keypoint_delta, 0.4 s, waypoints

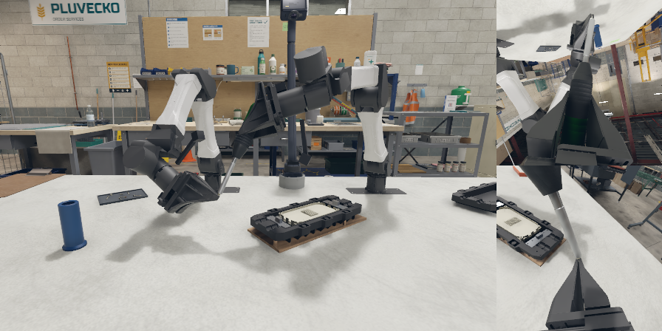R -76 198 572, 74 45 -51, -35 -39 -85, 2. L -4 67 613, -94 29 16, -28 -44 -86, 35. Camera 312, 0 22 98, 100 0 0

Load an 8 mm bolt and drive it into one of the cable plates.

R500499501502493498505496505 L499499501503504509498495492
